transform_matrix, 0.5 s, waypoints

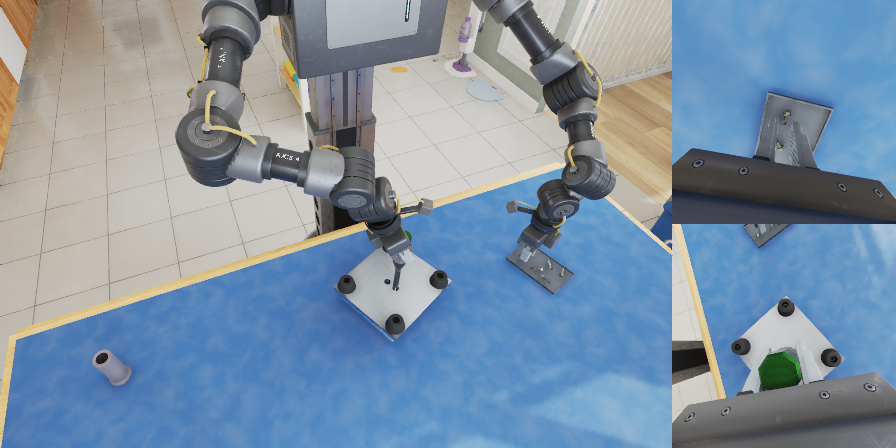R 503 -55 209, 2 42 -91, 100 -3 0, 32. L 502 324 33, 0 0 -100, -37 93 0, 18. Base. Camera 981 -349 929, -63 18 -75, 31 95 -2
right matrix: 0.030 0.999 0.016 0.503 0.906 -0.034 0.422 -0.055 0.423 0.001 -0.906 0.209; gripper: 0.032
left matrix: -0.929 -0.371 -0.001 0.502 -0.371 0.929 -0.001 0.324 0.001 0.000 -1.000 0.033; gripper: 0.018
base: 0.000 0.000 0.000

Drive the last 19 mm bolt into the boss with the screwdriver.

right matrix: 0.031 0.999 0.016 0.503 0.905 -0.035 0.423 -0.055 0.424 0.001 -0.906 0.208; gripper: 0.000
